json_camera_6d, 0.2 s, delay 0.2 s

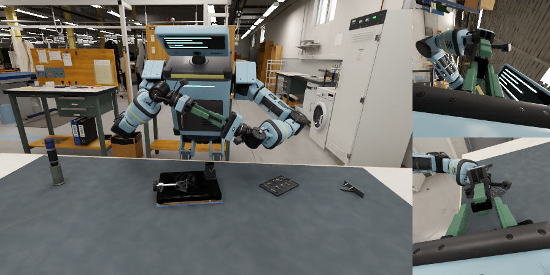R 0 -95 920, 90 43 8, -8 33 -94, 48. L 16 -87 921, -90 -43 -8, 43 -84 -33, 16. Base. Camera 1271, 1 -94 -33
{"right": {"position": [0.000, -0.095, 0.920], "rotation": [0.426, -0.843, -0.329, -0.076, 0.329, -0.941], "gripper": 0.048}, "left": {"position": [0.016, -0.087, 0.921], "rotation": [-0.072, 0.333, -0.940, 0.433, -0.839, -0.330], "gripper": 0.016}, "base": [0.000, 0.000, 0.000]}

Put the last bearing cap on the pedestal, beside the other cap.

{"right": {"position": [0.001, -0.094, 0.919], "rotation": [0.426, -0.843, -0.329, -0.077, 0.329, -0.941], "gripper": 0.026}, "left": {"position": [0.016, -0.087, 0.921], "rotation": [-0.071, 0.333, -0.940, 0.432, -0.839, -0.330], "gripper": 0.000}, "base": [0.000, 0.000, 0.000]}
